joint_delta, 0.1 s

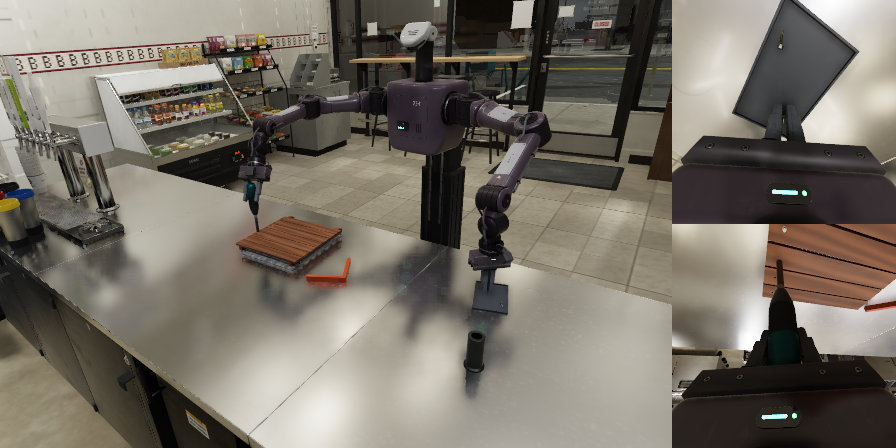R joints 90 41 -96 58 -50 10 81, 737 -272 198, 49 28 -82, -50 87 0, 36. L joints 85 71 -115 73 -60 7 -34, 437 536 17, 0 0 -100, 79 -61 0, 6. Torso joints 720. Base. Camera 1479 1051 751, -60 -68 -42, -73 68 -6

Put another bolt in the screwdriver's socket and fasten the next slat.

R498505502507503498501490 L498498500497502502499515 B500500500
